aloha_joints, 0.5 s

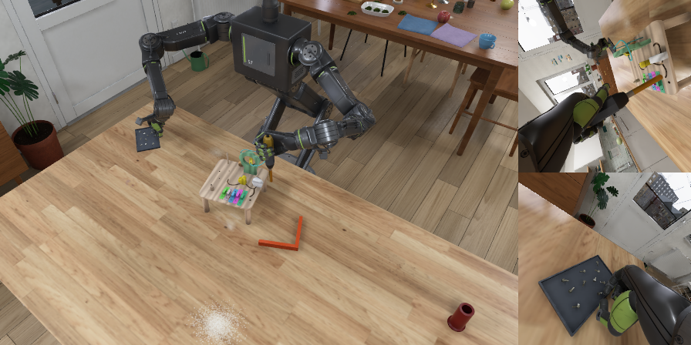R joints 86 35 -111 90 -105 103 -18, 467 -274 773, 0 0 -100, -25 -97 0, 1, tips 18 35 106, 18 59 108, 6 43 74, -10 41 66, -21 39 59. L joints 50 61 -20 81 116 -70 -127, 580 358 1053, 89 -24 -39, 28 96 5, 0, tips 63 -97 79, 21 -42 85, 6 -31 66, -11 -31 64, -28 -40 70. Torso joints 349. Base. Camera 1253 895 1890, -55 -43 -71, -60 80 -2
[0.878, 1.057, -0.351, 1.410, 2.027, -1.222, -2.209, 0.00, 0.063, -0.097, 0.079, 0.021, -0.042, 0.085, 0.006, -0.031, 0.066, -0.011, -0.031, 0.064, -0.028, -0.040, 0.070, 1.506, 0.604, -1.929, 1.570, -1.833, 1.790, -0.314, 0.01, 0.018, 0.035, 0.106, 0.018, 0.059, 0.108, 0.006, 0.043, 0.074, -0.010, 0.041, 0.066, -0.021, 0.039, 0.059, 0.349, 0.000, 0.000, 0.000]

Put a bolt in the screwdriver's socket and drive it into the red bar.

[0.883, 1.057, -0.353, 1.409, 2.026, -1.227, -2.205, 0.00, 0.064, -0.096, 0.080, 0.021, -0.041, 0.081, 0.006, -0.032, 0.063, -0.011, -0.032, 0.061, -0.028, -0.041, 0.068, 1.529, 0.627, -1.934, 1.610, -1.847, 1.794, -0.345, 0.01, 0.017, 0.036, 0.106, 0.018, 0.058, 0.108, 0.006, 0.044, 0.074, -0.010, 0.041, 0.066, -0.021, 0.039, 0.059, 0.349, 0.000, 0.000, 0.000]
